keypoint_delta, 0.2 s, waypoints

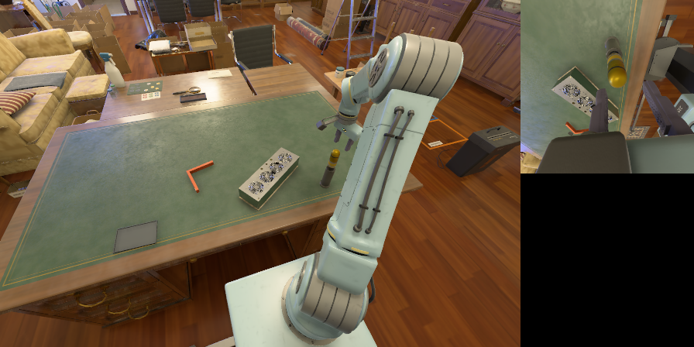R 289 516 601, 0 100 -1, 49 -1 -87, 44. Base. Camera 1523, 0 76 65, 100 0 0

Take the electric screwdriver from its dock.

R499508500498500500498500500 B500500500
